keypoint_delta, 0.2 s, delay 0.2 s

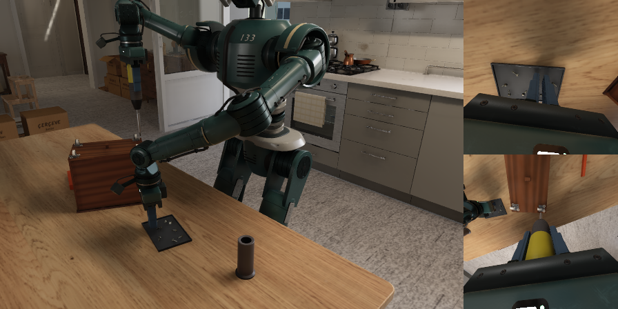R -305 213 1092, -1 100 0, -54 0 84, 37. L -221 547 832, 1 100 0, -37 0 93, 8. Base. Camera 577, 0 38 93, 100 -1 0

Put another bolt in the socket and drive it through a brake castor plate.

R499509500482500530521500469 L500500500499500504502500496 B500500500
